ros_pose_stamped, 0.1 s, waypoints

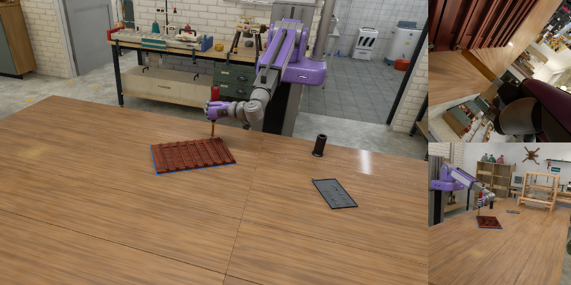R 511 -268 140, -77 -63 -10, 63 -75 -21, 0, tips 36 64 103, 19 31 74, 5 29 74, -8 26 68, -20 28 66. Base. Camera 1623 38 663, -83 -20 -52, -27 96 5
pose: {position: {x: 0.5115, y: -0.2684, z: 0.1403}, orientation: {x: 0.668, y: 0.318, z: -0.654, w: 0.157}}
gripper: {position: 0.0000}
thumb: {thumb_x: 0.0357, thumb_y: 0.0639, thumb_z: 0.1026}
index: {index_x: 0.0191, index_y: 0.0315, index_z: 0.0735}
middle: {middle_x: 0.0051, middle_y: 0.0289, middle_z: 0.0740}
ring: {ring_x: -0.0085, ring_y: 0.0259, ring_z: 0.0682}
little: {little_x: -0.0199, little_y: 0.0277, little_z: 0.0665}
base: {forward: 0.0000, left: 0.0000, turn_left: 0.000}

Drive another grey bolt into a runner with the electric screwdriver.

pose: {position: {x: 0.5118, y: -0.2675, z: 0.1433}, orientation: {x: 0.670, y: 0.319, z: -0.652, w: 0.156}}
thumb: {thumb_x: 0.0343, thumb_y: 0.0654, thumb_z: 0.1020}
index: {index_x: 0.0191, index_y: 0.0313, index_z: 0.0655}
middle: {middle_x: 0.0051, middle_y: 0.0289, middle_z: 0.0739}
ring: {ring_x: -0.0087, ring_y: 0.0259, ring_z: 0.0666}
little: {little_x: -0.0178, little_y: 0.0288, little_z: 0.0535}
base: {forward: -0.0001, left: -0.0003, turn_left: 0.000}
